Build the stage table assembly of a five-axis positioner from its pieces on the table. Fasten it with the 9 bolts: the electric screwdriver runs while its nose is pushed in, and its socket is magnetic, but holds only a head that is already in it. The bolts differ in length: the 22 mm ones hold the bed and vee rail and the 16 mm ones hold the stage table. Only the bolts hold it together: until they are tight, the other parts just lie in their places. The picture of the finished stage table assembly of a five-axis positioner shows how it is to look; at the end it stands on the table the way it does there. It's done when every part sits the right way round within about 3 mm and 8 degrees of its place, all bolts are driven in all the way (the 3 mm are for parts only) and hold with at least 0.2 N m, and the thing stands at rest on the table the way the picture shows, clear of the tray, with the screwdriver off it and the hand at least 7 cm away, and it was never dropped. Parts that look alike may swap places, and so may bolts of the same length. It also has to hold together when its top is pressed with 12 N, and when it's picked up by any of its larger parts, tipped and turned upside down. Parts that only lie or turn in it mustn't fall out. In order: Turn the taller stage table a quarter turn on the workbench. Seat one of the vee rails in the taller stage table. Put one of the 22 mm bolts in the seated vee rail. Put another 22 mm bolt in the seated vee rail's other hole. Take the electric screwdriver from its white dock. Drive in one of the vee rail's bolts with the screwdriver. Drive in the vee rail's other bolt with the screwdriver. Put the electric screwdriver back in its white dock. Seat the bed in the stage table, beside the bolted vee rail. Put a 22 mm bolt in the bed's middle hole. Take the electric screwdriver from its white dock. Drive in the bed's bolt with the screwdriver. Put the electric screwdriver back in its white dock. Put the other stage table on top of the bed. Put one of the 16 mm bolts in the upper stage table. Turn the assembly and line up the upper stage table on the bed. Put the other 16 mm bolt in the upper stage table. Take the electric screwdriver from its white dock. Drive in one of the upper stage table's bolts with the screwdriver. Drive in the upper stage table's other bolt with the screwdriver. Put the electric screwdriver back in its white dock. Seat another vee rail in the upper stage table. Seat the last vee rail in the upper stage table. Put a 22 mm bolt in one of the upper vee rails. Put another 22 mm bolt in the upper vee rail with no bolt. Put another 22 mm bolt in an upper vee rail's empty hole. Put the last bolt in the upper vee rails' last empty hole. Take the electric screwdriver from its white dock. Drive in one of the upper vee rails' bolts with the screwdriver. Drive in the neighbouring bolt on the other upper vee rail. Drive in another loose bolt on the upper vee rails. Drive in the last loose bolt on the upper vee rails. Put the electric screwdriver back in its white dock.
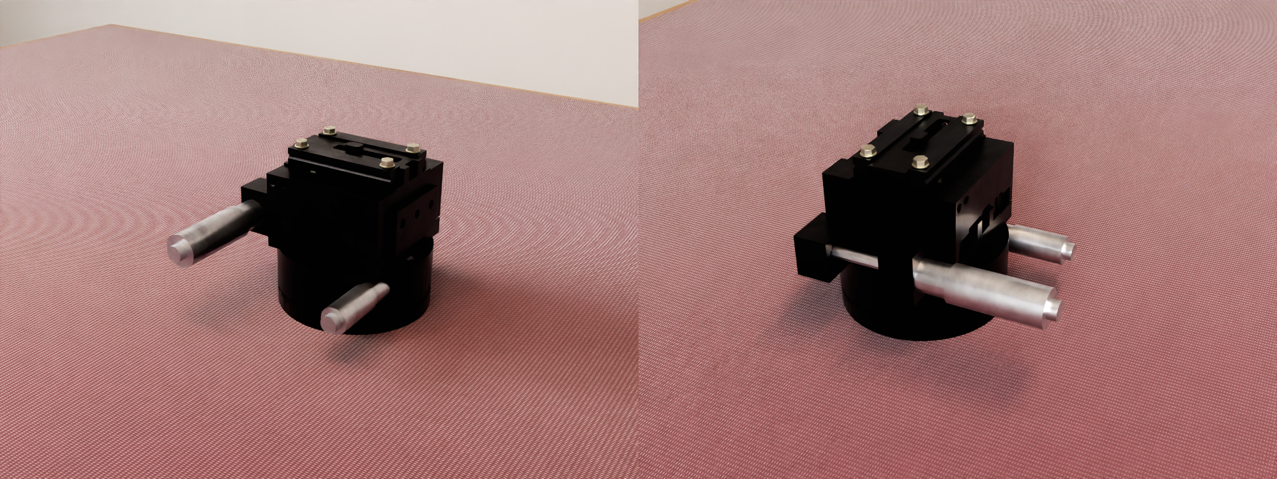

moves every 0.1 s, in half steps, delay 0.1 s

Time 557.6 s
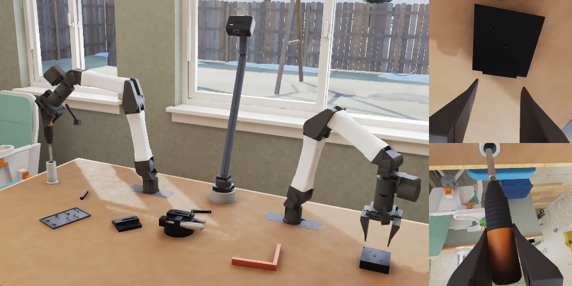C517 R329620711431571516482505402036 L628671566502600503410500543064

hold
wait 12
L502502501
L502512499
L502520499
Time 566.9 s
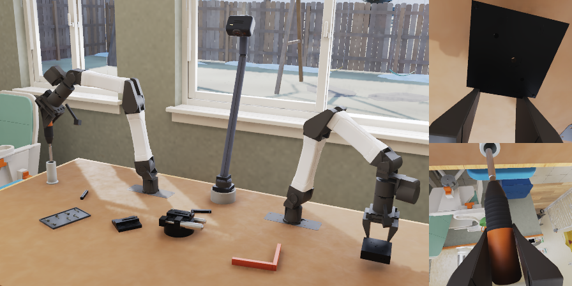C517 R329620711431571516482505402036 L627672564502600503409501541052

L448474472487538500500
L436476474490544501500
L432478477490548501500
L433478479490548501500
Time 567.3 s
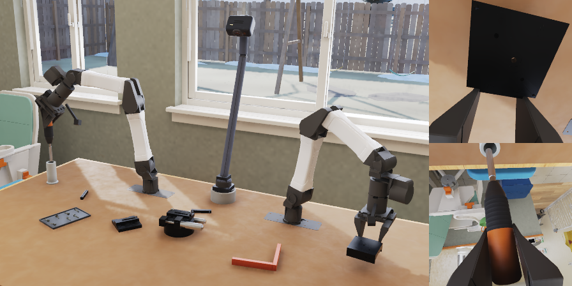C517 R329620711431571516482505402036 L619671562503600502420501559052

L432478483489548503500
L435478484490548503500
L434478489490548503500
L434478491490548503500
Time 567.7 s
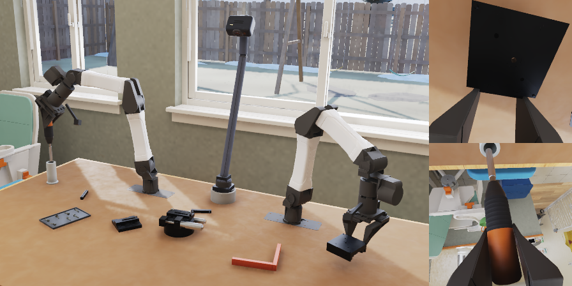C517 R329620711431571516482505402036 L608671562502600502439500580052

L438478494491548505500
L439478493491548505500
L439480493492548507500
L441480493494548506500
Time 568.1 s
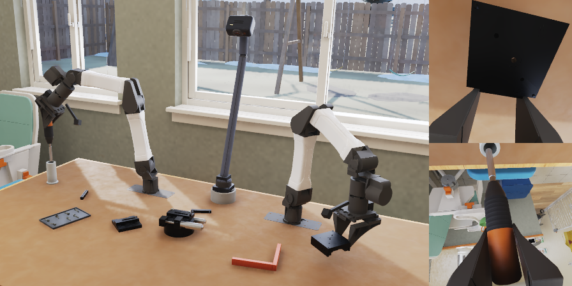C517 R329620711431571516482505402036 L599670563502600502464499593052

L443480490494548506500
L445478490494548506500
L447478489494548506500
L449476490494548506500
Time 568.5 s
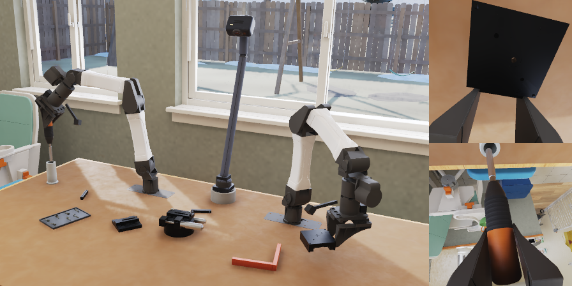C517 R329620711431571516482505402036 L591670563502600502492498600052

L450476492494548506500
L450478494494546506500
L451478496496548507500
L451478498496548507500
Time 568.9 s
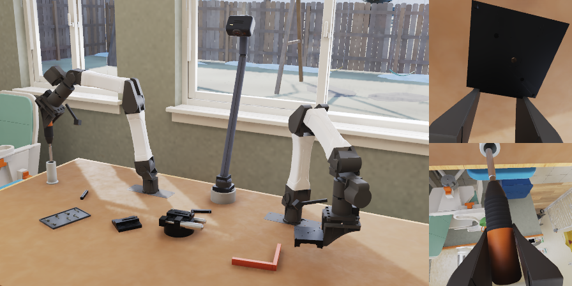C517 R329620711431571516482505402036 L584669563502600501519498598052

L452480500496548507500
L453482504498548507500
L454482506498548507500
L456482505498548507500
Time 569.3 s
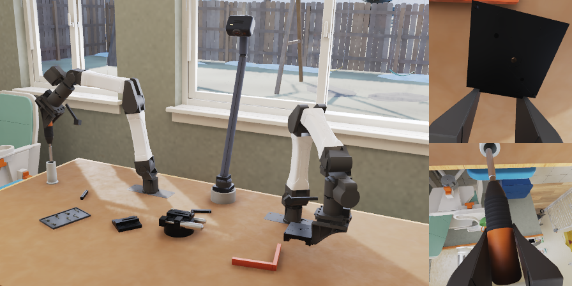C517 R329620711431571516482505402036 L578668563502600501546498589052

L456482507500548506500
L458480507500548506500
L459482510500546508500
L460484512502546508500
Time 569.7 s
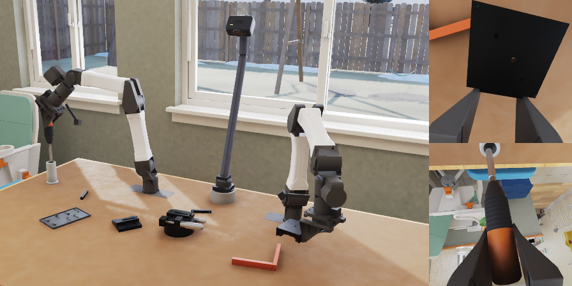C517 R329620711431571516482505402036 L573667564502600500569499572052

L460482512502548506500
L460482512502548506500
L462482514504548505500
L463484515504548505500
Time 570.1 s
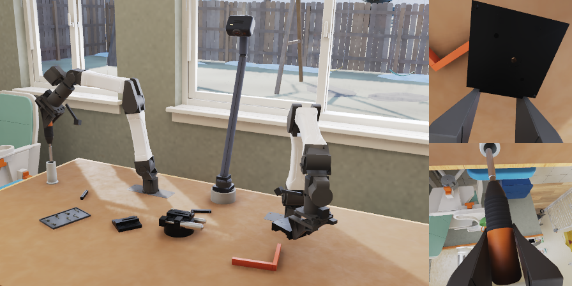C517 R329620711431571516482505402036 L567666564501600500586499550052

L463484515504548505500
L463484517503548503500
L465484517505546503500
L468484518505548503500
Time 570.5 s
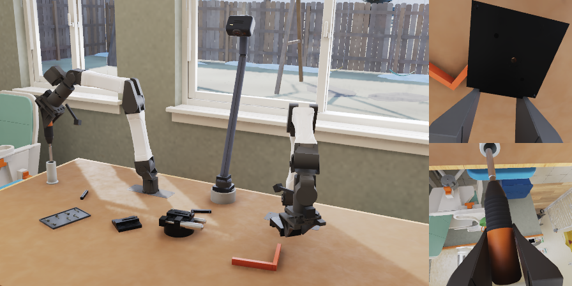C517 R329620711431571516482505402036 L562665565501600499597500524052

L470482518505548503500
L472482519505548503500
L472482519504548501500
L472484519504548501500
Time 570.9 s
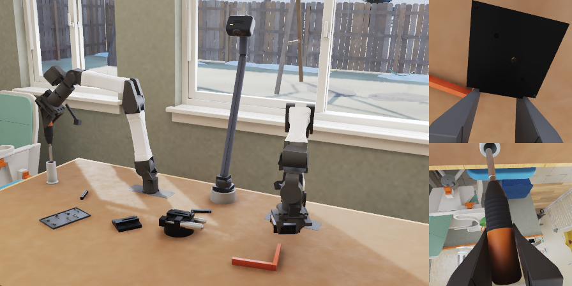C517 R329620711431571516482505402036 L557664566500600500600500497052

L472484519504548501500
L474484518504546501500
L474484518504546499500
L476484518504544499500
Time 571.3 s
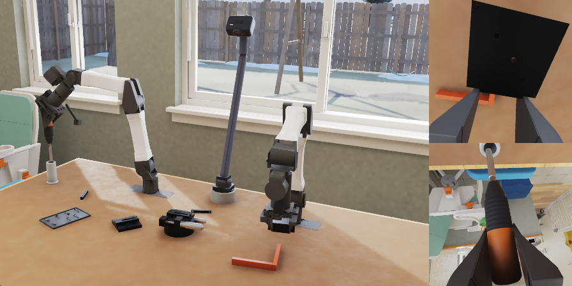C517 R329620711431571516482505402036 L552664567500600500595500469052

L484486515504532499500
hold
hold
hold
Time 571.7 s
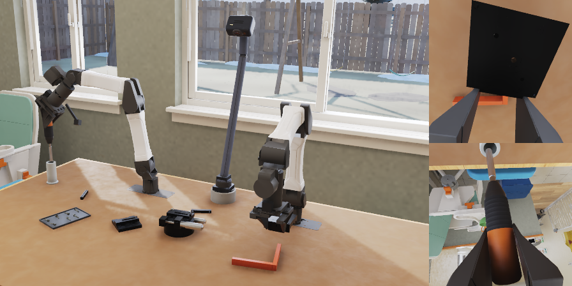C517 R329620711431571516482505402036 L549663568500600499589500454052

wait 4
L500486513506510498500
L490486514506526498500
L484486515503540497500
L480486517503546497500
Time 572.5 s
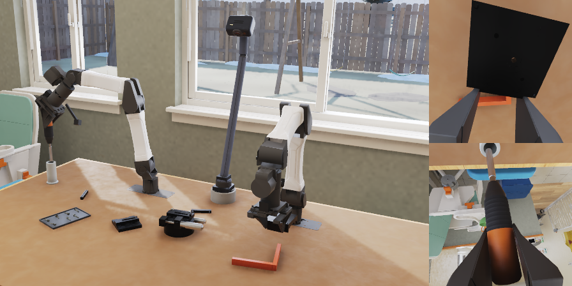C517 R329620711431571516482505402036 L547663568499600500584500446052

L478484517503546497500
L478484517501548498500
L476484518501548498500
L478482517501548498500
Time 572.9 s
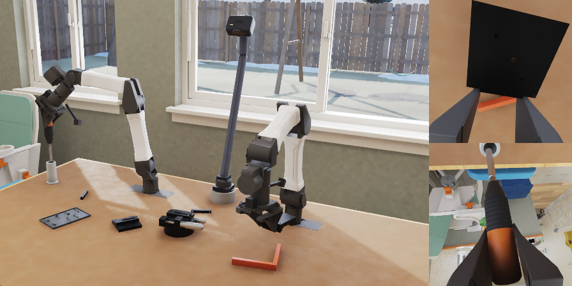C517 R329620711431571516482505402036 L542663570499600500567500425052

L477482515501548498500
L479482515501548496500
L479482515501548496500
L477482515501546496500
